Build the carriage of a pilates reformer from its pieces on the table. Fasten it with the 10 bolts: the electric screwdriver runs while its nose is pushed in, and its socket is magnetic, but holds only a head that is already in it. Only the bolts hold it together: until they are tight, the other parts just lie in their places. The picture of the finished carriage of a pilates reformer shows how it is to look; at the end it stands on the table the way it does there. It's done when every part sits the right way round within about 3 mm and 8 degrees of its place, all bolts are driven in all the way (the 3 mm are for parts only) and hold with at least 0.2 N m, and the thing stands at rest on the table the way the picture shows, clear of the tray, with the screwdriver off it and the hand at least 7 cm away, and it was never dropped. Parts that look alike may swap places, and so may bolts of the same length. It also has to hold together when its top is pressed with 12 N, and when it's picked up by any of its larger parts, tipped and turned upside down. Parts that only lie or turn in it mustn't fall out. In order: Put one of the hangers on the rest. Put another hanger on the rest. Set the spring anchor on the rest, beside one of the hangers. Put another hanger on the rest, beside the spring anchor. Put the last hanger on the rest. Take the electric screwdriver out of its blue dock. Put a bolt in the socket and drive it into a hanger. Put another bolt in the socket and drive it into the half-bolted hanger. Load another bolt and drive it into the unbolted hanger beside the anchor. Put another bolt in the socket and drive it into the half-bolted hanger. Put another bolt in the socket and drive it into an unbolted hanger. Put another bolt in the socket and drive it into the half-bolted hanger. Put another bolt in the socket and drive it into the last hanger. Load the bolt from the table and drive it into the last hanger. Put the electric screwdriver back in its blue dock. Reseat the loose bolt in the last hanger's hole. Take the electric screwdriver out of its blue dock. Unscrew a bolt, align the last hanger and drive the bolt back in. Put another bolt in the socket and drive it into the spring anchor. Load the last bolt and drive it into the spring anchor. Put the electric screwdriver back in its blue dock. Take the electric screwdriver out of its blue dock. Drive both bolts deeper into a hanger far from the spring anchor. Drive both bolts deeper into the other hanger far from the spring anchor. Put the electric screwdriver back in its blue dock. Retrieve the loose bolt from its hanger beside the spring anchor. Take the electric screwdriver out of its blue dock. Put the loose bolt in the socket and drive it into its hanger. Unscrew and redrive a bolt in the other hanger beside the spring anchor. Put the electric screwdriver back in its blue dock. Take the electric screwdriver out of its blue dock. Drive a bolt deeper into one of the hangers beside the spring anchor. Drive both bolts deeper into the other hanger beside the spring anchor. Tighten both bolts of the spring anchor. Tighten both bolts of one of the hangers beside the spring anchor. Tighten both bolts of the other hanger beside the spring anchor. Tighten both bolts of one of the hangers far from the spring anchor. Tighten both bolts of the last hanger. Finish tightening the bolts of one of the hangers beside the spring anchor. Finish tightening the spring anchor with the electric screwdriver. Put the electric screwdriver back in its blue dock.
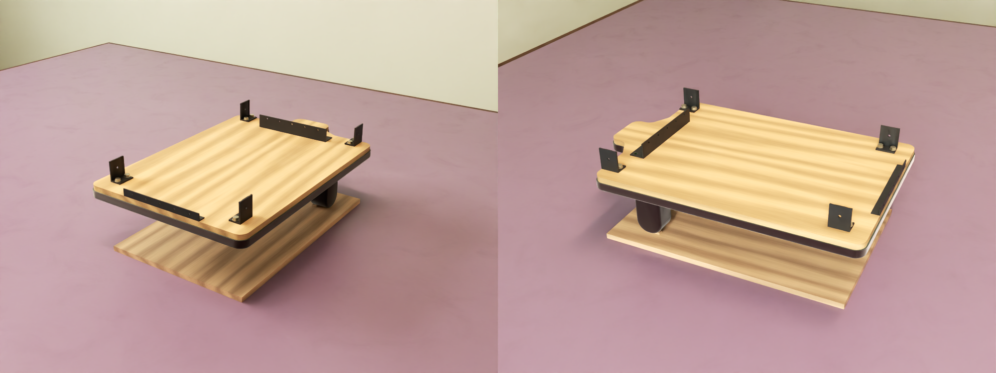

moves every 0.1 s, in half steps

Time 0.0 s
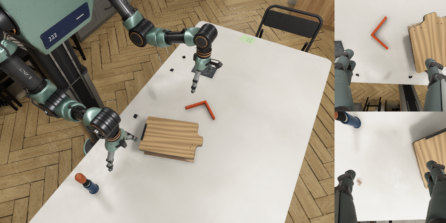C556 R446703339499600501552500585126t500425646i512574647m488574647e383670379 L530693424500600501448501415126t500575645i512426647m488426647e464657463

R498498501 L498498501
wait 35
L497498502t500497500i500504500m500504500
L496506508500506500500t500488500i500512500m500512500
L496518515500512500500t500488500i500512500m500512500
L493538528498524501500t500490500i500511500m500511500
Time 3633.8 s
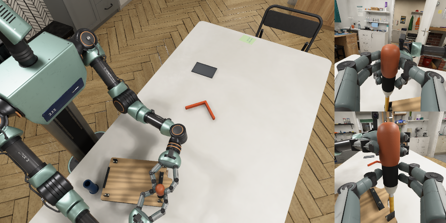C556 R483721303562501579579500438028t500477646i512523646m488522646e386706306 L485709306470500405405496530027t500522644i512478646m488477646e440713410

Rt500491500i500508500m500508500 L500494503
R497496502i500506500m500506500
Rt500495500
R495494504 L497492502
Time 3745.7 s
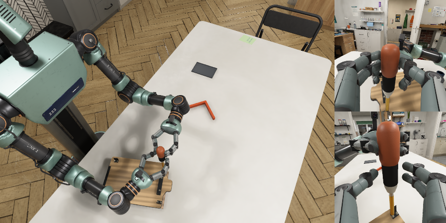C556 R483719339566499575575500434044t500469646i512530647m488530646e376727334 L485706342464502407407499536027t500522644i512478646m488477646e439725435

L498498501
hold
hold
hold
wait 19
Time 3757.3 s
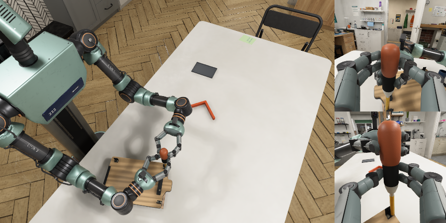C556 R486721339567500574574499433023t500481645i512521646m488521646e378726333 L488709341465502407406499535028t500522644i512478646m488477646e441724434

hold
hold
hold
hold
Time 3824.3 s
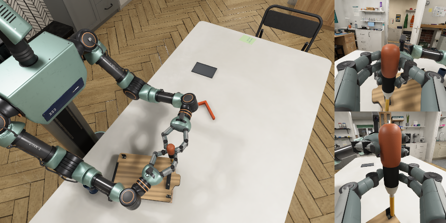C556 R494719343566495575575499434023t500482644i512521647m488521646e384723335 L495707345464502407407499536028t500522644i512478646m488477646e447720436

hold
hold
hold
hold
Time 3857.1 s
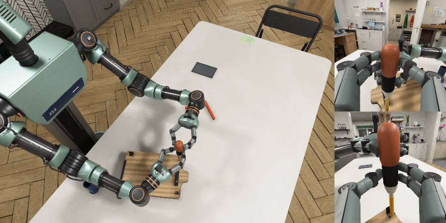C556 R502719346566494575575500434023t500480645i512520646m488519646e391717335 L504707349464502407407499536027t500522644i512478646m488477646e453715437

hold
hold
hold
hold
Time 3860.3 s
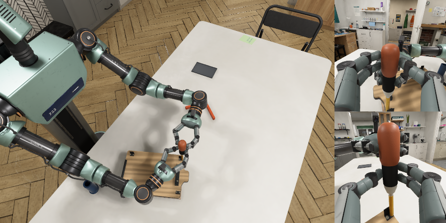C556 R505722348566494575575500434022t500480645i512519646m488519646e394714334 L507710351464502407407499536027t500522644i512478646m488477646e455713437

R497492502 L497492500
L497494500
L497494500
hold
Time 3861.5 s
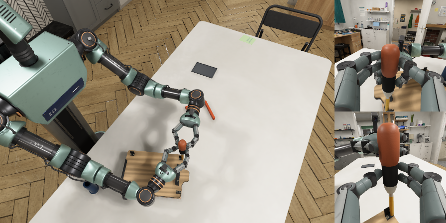C556 R505721348561494579579500439027t500477645i512522647m488521647e397711332 L507709351470502405405500530027t500522644i512478646m488478646e453716439

Rt500497500i500504500m500503500
Rt500492500i500509500m500508500
R496496501i500507500 L496492501
R496494501
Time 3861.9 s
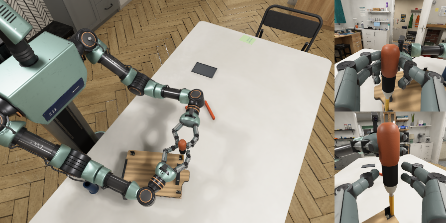C556 R506721348561494579579500439042t500470645i512529647m488528647e397710332 L507709351470502405405500530027t500522644i512478646m488477646e452716440

R496492501 L497492500
R496492501 L496492498
L494490499
R496492501 L494490499
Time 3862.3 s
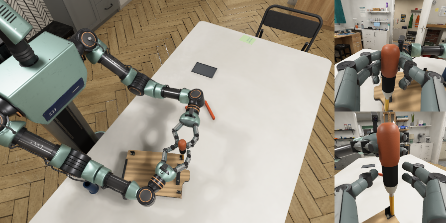C556 R506720348561494579579500439044t500469645i512530647m488530647e397710332 L507708351470502405405500530027t500522644i512478646m488477646e452716440

R496492501500502500500 L496490501500502500500
R496492501500506500500 L497488500500506500500
R496492501500508500500 L497488500500508500500
R496490501499508498500 L497490500500508500500
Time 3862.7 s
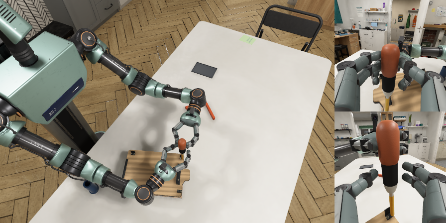C556 R506719348564494577577500436044t500469645i512530647m488530647e395713334 L507706351466502406406500534027t500522644i512478646m488477646e454715439

R496492501500506500500 L498492501500506500500i500525490
R496494501500504500500 L498494501500504500500
hold
hold
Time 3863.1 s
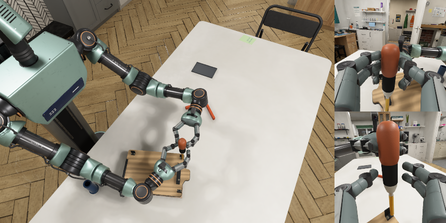C556 R505718348566494575575500434044t500469645i512530647m488530647e394715335 L507706351464502407407500536027t500522644i512478646m488477646e456713438

hold
hold
hold
hold
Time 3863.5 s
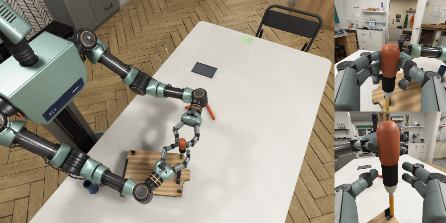C556 R505718348566494575575500434044t500469645i512530647m488530647e394715335 L507706351464502407407500536027t500522644i512478646m488477646e456713438

hold
hold
hold
hold
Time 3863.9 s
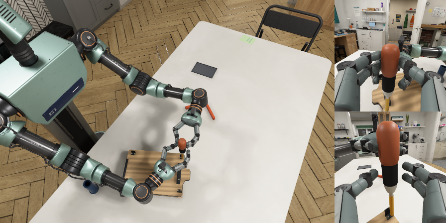C556 R506718348566494575575500434044t500469645i512530647m488530647e394715335 L507706351464502407407500536027t500522644i512478646m488477646e456713438

hold
hold
hold
hold
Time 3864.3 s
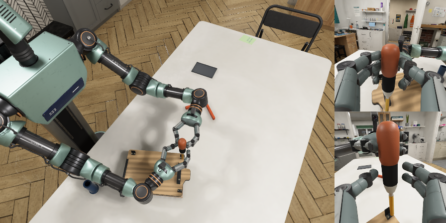C556 R506718348566494575575500434044t500469645i512530647m488530647e394715335 L507706351464502407407500536027t500522644i512478646m488477646e456713438

hold
hold
hold
hold
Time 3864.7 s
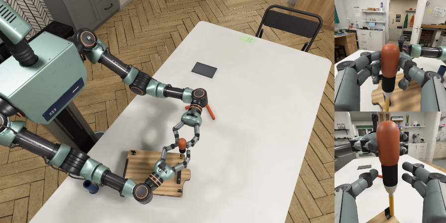C556 R506718348566494575575500434044t500469645i512530647m488530647e394715335 L507706351464502407407500536027t500522644i512478646m488477646e456713438

hold
Lm500526489
hold
hold
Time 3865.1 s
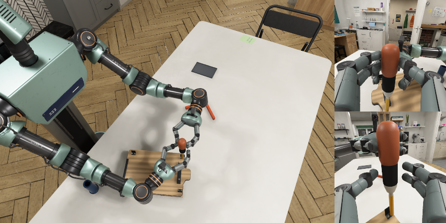C556 R505718348566494575575500434044t500469645i512530647m488530647e394715335 L507706351464502407407500536027t500522644i512478646m488478646e456713438

hold
hold
hold
hold
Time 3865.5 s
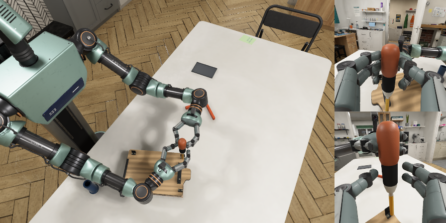C556 R505718348566494575575500434044t500469645i512530647m488530647e394715335 L507706351464502407407500536027t500522644i512478646m488478646e456713438

hold
hold
hold
hold
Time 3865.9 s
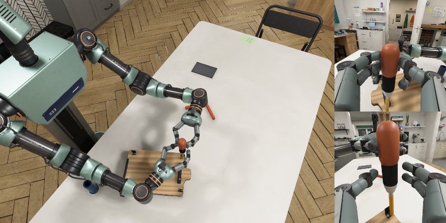C556 R505718348566494575575500434044t500469645i512530647m488530647e394715335 L507706351464502407407500536027t500522644i512478646m488478646e456713438

hold
hold
hold
hold
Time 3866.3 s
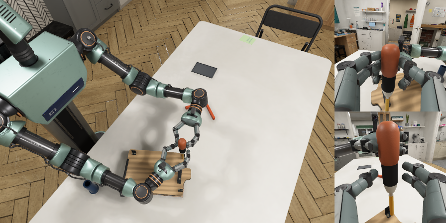C556 R505718348566494575575500434044t500469645i512530647m488530647e394715335 L507706351464502407407500536027t500522644i512478646m488478646e456713438

hold
hold
hold
hold
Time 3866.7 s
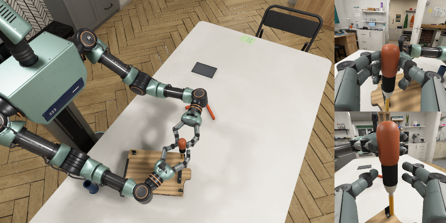C556 R505718348566494575575500434044t500469645i512530647m488530647e394715335 L507706351464502407407500536027t500522644i512478646m488478646e456713438

hold
hold
hold
hold
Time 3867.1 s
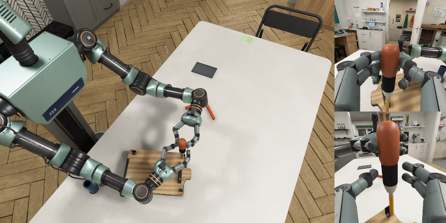C556 R505718348566494575575500434044t500469645i512530647m488530647e394715335 L507706351464502407407500536027t500522644i512478646m488478646e456713438

hold
hold
hold
hold
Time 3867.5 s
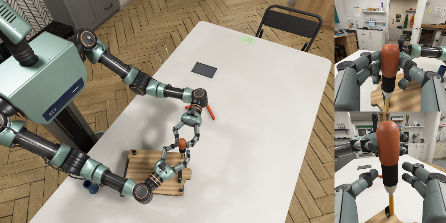C556 R505718348566494575575500434044t500469645i512530647m488530647e394715335 L507706351464502407407500536027t500522644i512478646m488478646e456713438

hold
hold
hold
hold
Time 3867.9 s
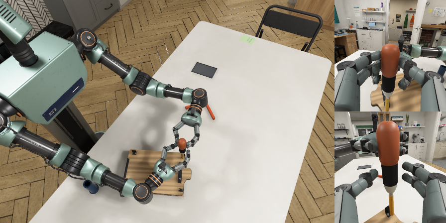C556 R505718348566494575575500434044t500469645i512530647m488530647e394715335 L507706351464502407407500536027t500522644i512478646m488478646e456713438

hold
hold
hold
hold
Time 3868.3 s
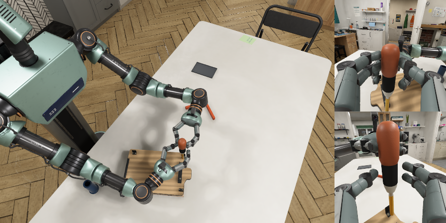C556 R505718348566494575575500434044t500469645i512530647m488530647e394715335 L507706351464502407407500536027t500522644i512478646m488478646e456713438

hold
hold
hold
hold
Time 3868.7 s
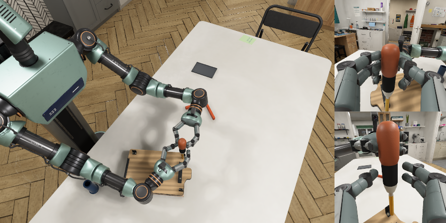C556 R505718348566494575575500434044t500469645i512530647m488530647e394715335 L507706351464502407407500536027t500522644i512478646m488478646e456713438

hold
hold
hold
hold
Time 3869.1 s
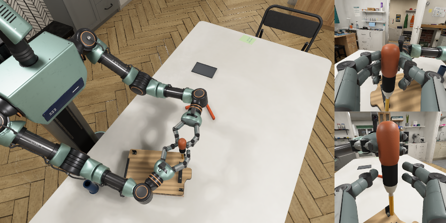C556 R505718348566494575575500434044t500469645i512530647m488530647e394715335 L507706351464502407407500536027t500522644i512478646m488478646e456713438

hold
hold
hold
hold
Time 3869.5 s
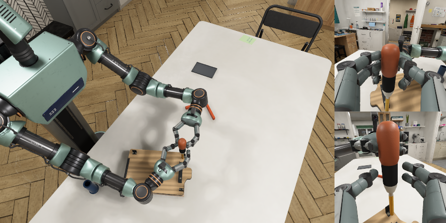C556 R505718348566494575575500434044t500469645i512530647m488530647e394715335 L507706351464502407407500536027t500522644i512478646m488478646e456713438

hold
hold
hold
hold
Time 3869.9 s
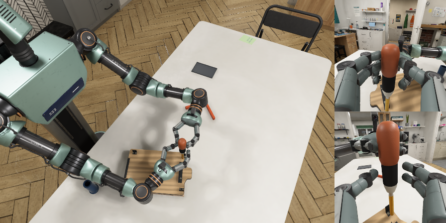C556 R505718348566494575575500434044t500469645i512530647m488530647e394715335 L507706351464502407407500536027t500522644i512478646m488478646e456713438

hold
hold
hold
hold
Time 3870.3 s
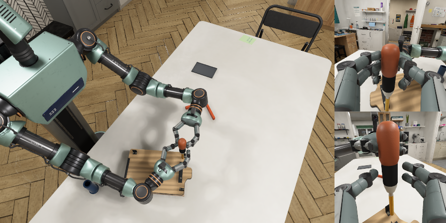C556 R505718348566494575575500434044t500469645i512530647m488530647e394715335 L507706351464502407407500536027t500522644i512478646m488478646e456713438

hold
hold
hold
hold
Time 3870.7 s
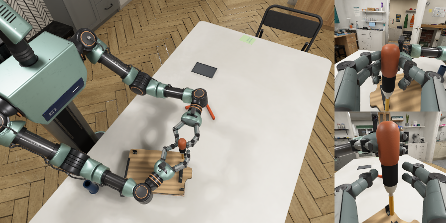C556 R505718348566494575575500434044t500469645i512530647m488530647e394715335 L507706351464502407407500536027t500522644i512478646m488478646e456713438

hold
hold
hold
hold
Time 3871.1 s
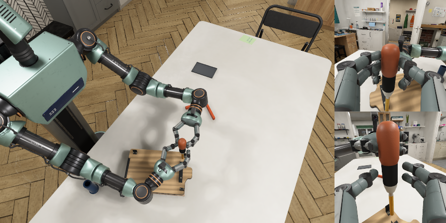C556 R505718348566494575575500434044t500469645i512530647m488530647e394715335 L507706351464502407407500536027t500522644i512478646m488478646e456713438

hold
hold
hold
hold
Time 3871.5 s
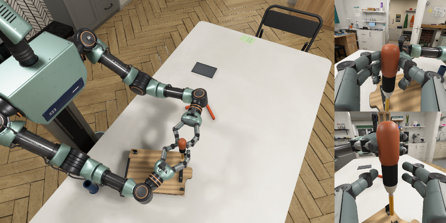C556 R505718348566494575575500434044t500469645i512530647m488530647e394715335 L507706351464502407407500536027t500522644i512478646m488478646e456713438

hold
hold
hold
hold
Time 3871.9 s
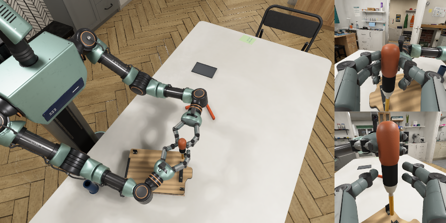C556 R505718348566494575575500434044t500469645i512530647m488530647e394715335 L507706351464502407407500536027t500522644i512478646m488478646e456713438

hold
hold
hold
hold
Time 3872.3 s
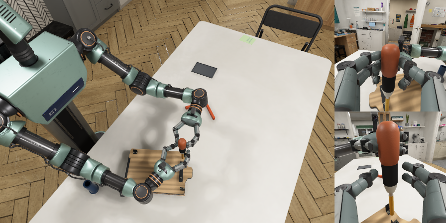C556 R505718348566494575575500434044t500469645i512530647m488530647e394715335 L507706351464502407407500536027t500522644i512478646m488478646e456713438

hold
hold
hold
hold
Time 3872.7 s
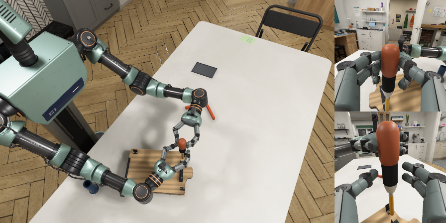C556 R505718348566494575575500434044t500469645i512530647m488530647e394715335 L507706351464502407407500536027t500522644i512478646m488478646e456713438

hold
hold
hold
hold
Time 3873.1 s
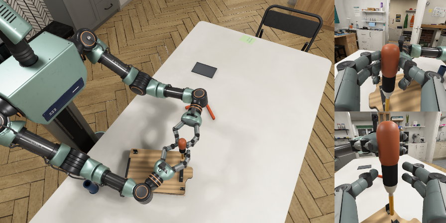C556 R505718348566494575575500434044t500469645i512530647m488530647e394715335 L507706351464502407407500536027t500522644i512478646m488478646e456713438

hold
hold
hold
hold
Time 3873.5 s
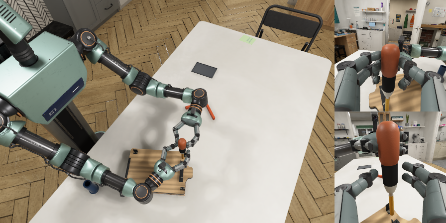C556 R505718348566494575575500434044t500469645i512530647m488530647e394715335 L507706351464502407407500536027t500522644i512478646m488478646e456713438

hold
hold
hold
hold
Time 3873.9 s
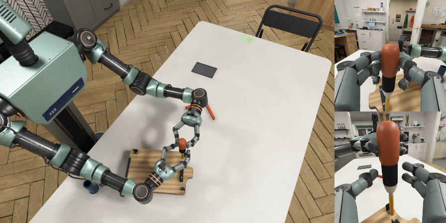C556 R505718348566494575575500434044t500469645i512530647m488530647e394715335 L507706351464502407407500536027t500522644i512478646m488478646e456713438

hold
hold
hold
hold
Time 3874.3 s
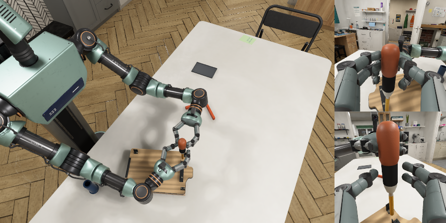C556 R505718348566494575575500434044t500469645i512530647m488530647e394715335 L507706351464502407407500536027t500522644i512478646m488478646e456713438

hold
hold
hold
hold
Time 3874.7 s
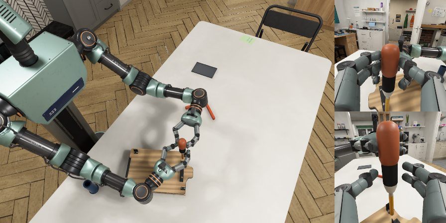C556 R505718348566494575575500434044t500469645i512530647m488530647e394715335 L507706351464502407407500536027t500522644i512478646m488478646e456713438

hold
hold
hold
hold
